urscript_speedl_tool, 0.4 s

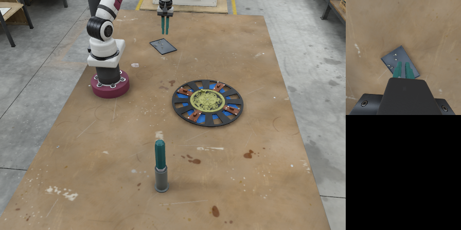R -41 732 1434, -4 100 1, 99 4 -11, 10. Camera 1563, 0 69 72, 100 0 0

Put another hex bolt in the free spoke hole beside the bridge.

speedl(in_tool([-0.004, -0.035, 0.015, 0.10, 0.07, -1.34]), a=5)
rq_move(224)
